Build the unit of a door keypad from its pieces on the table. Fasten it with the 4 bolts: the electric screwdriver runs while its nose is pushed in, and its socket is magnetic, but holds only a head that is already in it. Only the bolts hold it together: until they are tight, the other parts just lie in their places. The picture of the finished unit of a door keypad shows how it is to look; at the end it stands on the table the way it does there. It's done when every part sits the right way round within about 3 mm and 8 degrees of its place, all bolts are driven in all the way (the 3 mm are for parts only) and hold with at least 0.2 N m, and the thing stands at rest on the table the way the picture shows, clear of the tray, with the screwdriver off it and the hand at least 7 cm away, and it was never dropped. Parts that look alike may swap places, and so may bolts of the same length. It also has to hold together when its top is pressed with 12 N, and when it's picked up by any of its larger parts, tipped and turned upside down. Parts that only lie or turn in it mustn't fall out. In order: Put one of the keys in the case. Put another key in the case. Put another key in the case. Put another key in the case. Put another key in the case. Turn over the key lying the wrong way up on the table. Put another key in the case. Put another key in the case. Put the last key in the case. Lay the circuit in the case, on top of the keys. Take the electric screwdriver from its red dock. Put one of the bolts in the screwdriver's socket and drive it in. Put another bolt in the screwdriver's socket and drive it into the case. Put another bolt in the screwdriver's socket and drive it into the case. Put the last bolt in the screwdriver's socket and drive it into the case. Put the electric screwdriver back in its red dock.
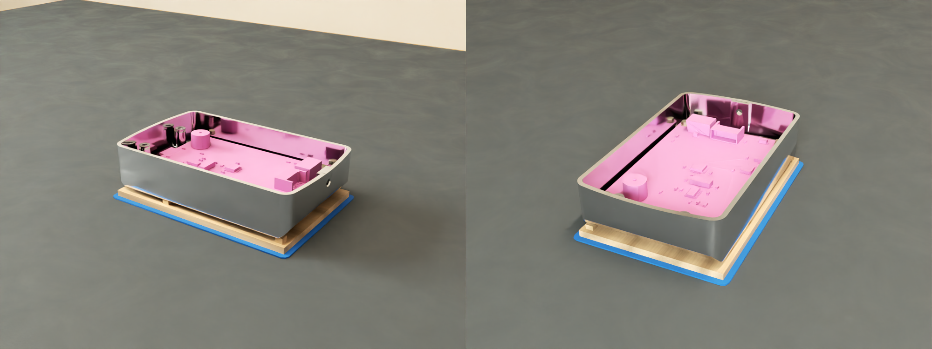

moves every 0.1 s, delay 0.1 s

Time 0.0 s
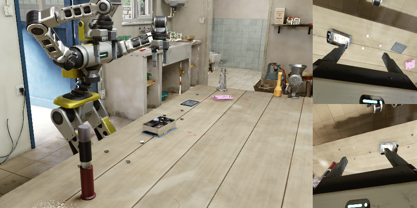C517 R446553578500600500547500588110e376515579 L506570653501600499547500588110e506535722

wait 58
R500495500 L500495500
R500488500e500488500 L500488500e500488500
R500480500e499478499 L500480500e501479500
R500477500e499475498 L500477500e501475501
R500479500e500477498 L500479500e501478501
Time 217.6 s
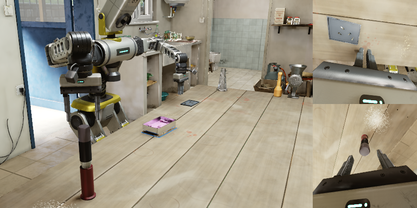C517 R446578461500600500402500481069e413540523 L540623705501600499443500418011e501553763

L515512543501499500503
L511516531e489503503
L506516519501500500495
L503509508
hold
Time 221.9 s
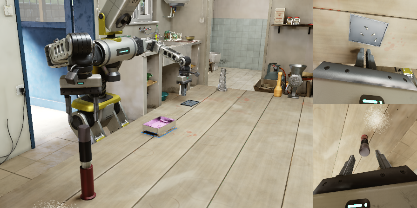C517 R446580461500600499402499481059e413540523 L546630722501600500439501420007e492554766

R501527500 L506505497500526500500
R500529500 L507505497500529500500
R500529500 L507505497499530500500
R500527499 L507505497500530500500
R500522500 L506505497500529500500
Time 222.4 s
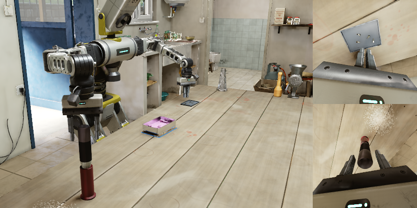C517 R446595461499600499402499481059e410545523 L549633721501600500408501461007e497553765

R500515500 L505507498500524500500
R500507500 L504511498500514500500
L503511498500506500500
hold
hold
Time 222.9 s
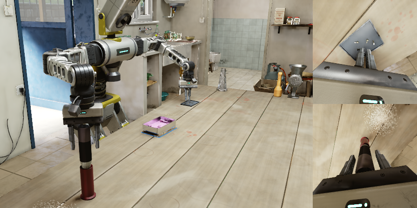C517 R446601461499600499402499481059e410547523 L552637719501600500400501491007e502552763

hold
L500500500
R500500500500500500460
R500500500500500500460
R500500500500500500460
R500500500500500500490
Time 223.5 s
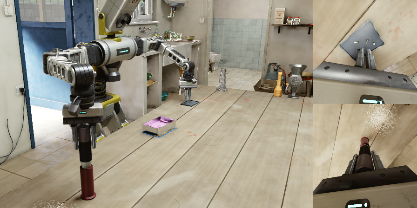C517 R446601461500600499402499481036e410547523 L552637719501600500400501490007e502552763

R500500500500500500490
R500500500500500500490
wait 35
L500500499
L500502495
L501504490
L501506490
L501507492
